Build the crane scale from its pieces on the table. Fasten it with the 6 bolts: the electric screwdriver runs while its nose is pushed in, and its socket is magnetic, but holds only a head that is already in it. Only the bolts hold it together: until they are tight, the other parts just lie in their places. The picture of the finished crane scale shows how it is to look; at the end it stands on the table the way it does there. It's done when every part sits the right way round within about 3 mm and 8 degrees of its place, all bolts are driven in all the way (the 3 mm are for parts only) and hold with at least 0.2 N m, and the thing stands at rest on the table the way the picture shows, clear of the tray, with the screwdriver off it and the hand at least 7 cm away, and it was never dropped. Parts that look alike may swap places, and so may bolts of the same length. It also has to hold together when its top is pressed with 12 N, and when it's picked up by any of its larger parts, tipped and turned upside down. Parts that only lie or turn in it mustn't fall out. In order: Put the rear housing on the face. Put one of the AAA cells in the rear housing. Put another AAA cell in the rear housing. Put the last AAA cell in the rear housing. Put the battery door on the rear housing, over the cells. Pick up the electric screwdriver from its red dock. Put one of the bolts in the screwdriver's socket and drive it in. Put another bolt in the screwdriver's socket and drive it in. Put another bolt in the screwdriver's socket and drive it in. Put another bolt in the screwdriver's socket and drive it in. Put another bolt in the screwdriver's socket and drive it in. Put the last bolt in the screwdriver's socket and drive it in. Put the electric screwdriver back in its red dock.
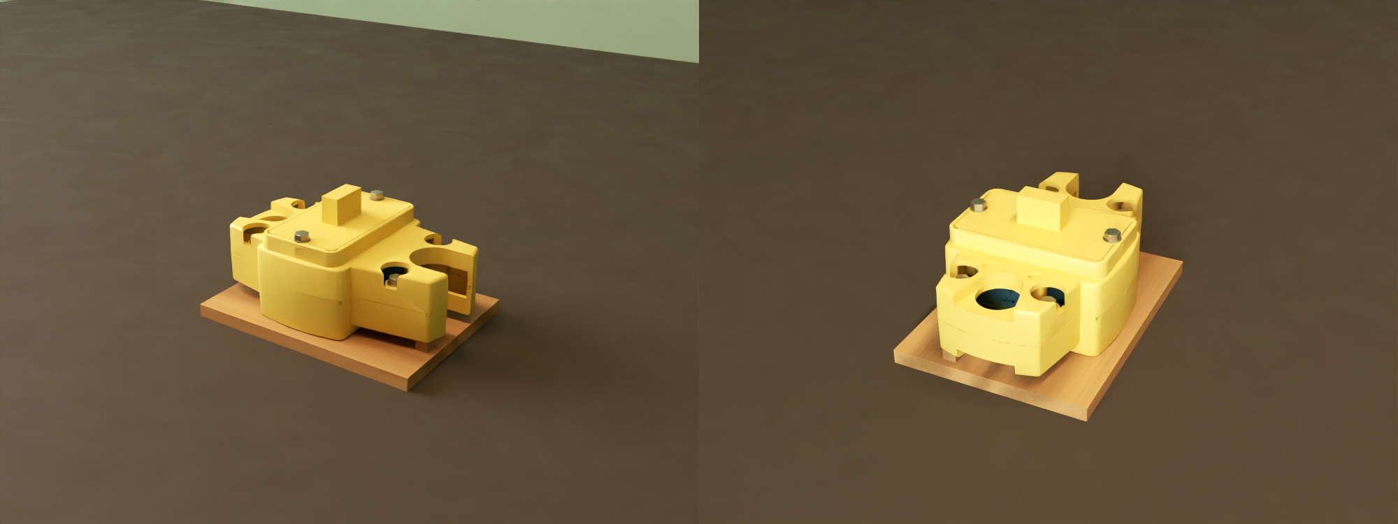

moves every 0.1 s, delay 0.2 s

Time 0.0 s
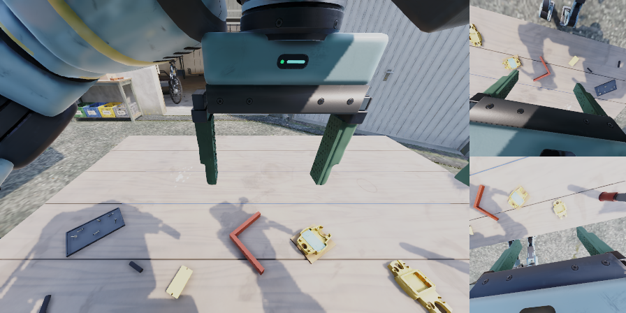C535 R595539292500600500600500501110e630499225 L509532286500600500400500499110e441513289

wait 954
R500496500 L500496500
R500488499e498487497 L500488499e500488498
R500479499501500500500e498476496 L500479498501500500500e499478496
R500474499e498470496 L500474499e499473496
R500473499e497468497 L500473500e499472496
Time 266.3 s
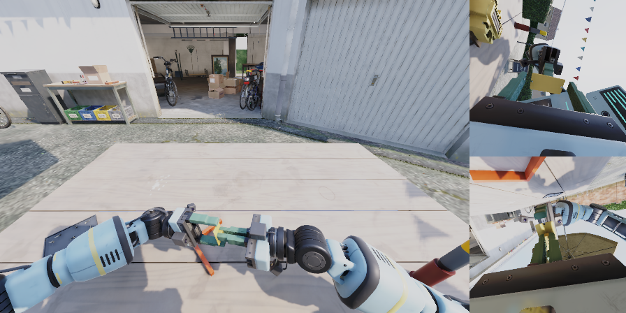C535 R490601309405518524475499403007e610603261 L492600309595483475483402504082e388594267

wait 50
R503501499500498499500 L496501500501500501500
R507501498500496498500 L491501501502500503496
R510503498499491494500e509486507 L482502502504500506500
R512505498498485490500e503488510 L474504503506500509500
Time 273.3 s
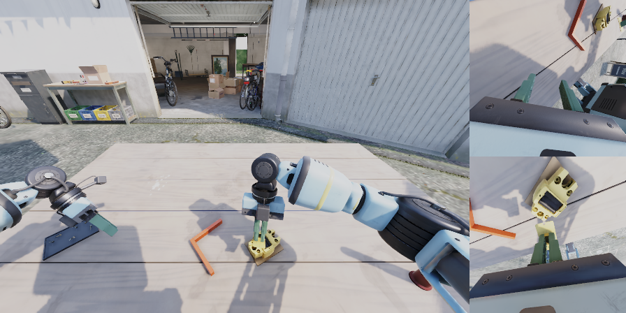C535 R519617315500595469600499497007e587569295 L402616319556582485565446447049e363561251

R509512511517471504500 L445513508508506519496
R507513509514475504500 L445514508507506518500
R505513507510482504500 L446516507507506518496e499496500
R502511504506490503500 L447518507507506519500
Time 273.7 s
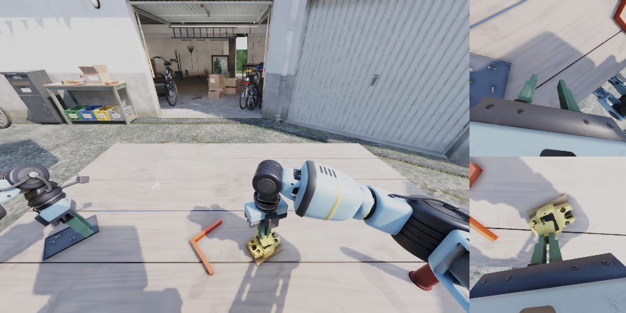C535 R523622319503600494592499539007e593569293 L378622322530595492571472436041e362560250

R501508501503495502500 L451519507506505517497
R500503500 L460521506504505514500
L473520505503504510500
L486517503502502506500
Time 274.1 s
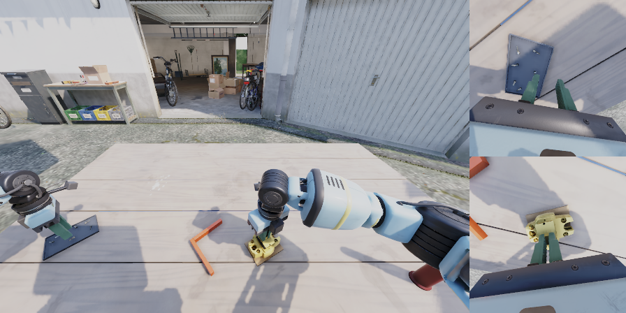C535 R524625320500600500587500549007e595571291 L357630325505600498570495429034e362560251

L495511501
L499505500
hold
hold
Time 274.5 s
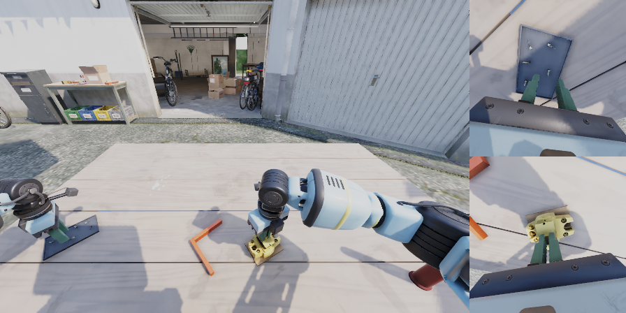C535 R524625320500600500588500548007e595571291 L352635325500600500569500427034e363561251

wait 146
R500502500
R500506500e500499501
R501509500
R501508501
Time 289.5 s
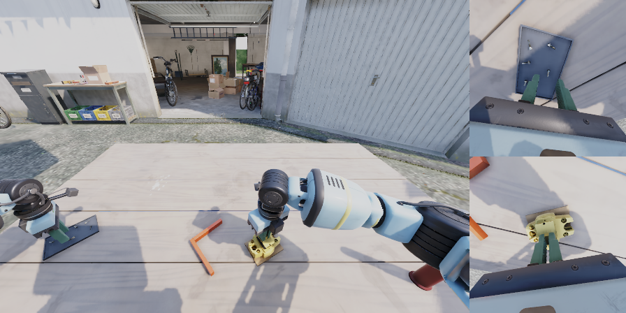C535 R524626320500600500588500548007e595571291 L353635325500600500569500427034e363561251

R500506500
R500504500
R500503500
R500502500
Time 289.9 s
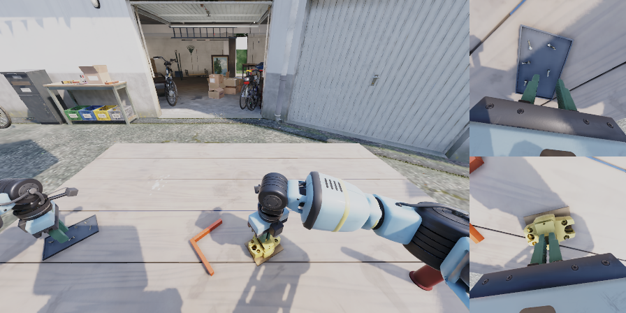C535 R524629320500600500588500548007e595571291 L353634325500600500569500427034e362561251

hold
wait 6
R500501500
hold
R500502500
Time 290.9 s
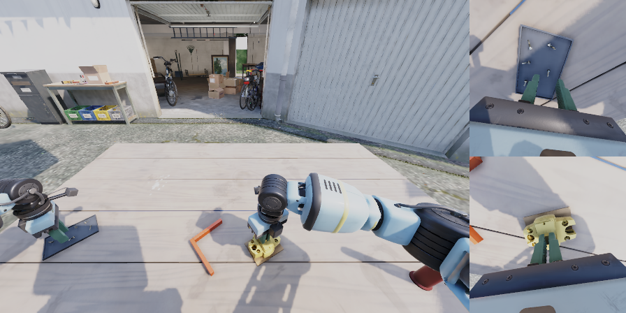C535 R524629320500600500588500548007e595572291 L353634325500600500569500427034e362561251

R500502500
R499503500
R499503499
R499503499500501500500
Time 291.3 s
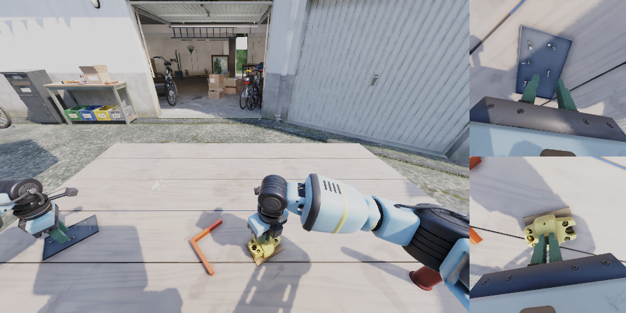C535 R524630320500600500588500548007e595572291 L353634325500600500569500427034e362561251

R499503498
R500503498
hold
R501503499
